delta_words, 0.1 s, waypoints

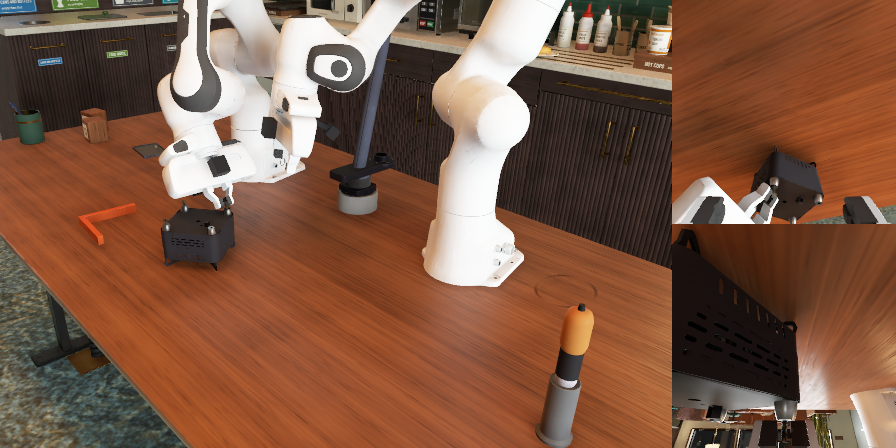R -230 501 1161, 41 79 -46, 74 1 67, 8. L -101 413 1179, -16 99 -6, 35 0 -94, 80. Camera 1368, 1 43 90, 100 -1 0

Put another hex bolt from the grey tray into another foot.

R down 1 close 1 L right 0
